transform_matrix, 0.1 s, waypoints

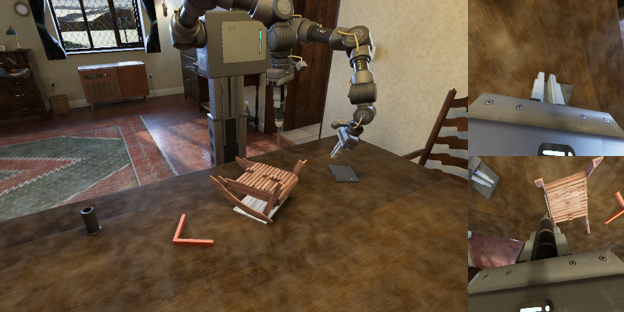R 513 -44 386, 1 4 -100, 50 -87 -3, 31. L 547 223 132, -29 -25 -92, -85 52 13, 9. Base. Camera 1287 -552 657, -81 34 -47, 40 92 -2
right matrix: 0.867 0.498 0.006 0.513 0.497 -0.867 0.041 -0.044 0.025 -0.033 -0.999 0.386; gripper: 0.031
left matrix: -0.443 -0.847 -0.294 0.547 -0.819 0.516 -0.252 0.223 0.365 0.129 -0.922 0.132; gripper: 0.009
base: 0.000 0.000 0.000

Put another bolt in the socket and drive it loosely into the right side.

right matrix: 0.867 0.498 0.008 0.521 0.498 -0.867 0.027 -0.057 0.020 -0.019 -1.000 0.336; gripper: 0.000
left matrix: -0.453 -0.891 -0.019 0.568 -0.891 0.453 -0.015 0.283 0.022 0.010 -1.000 0.065; gripper: 0.010
base: 0.000 0.000 0.001
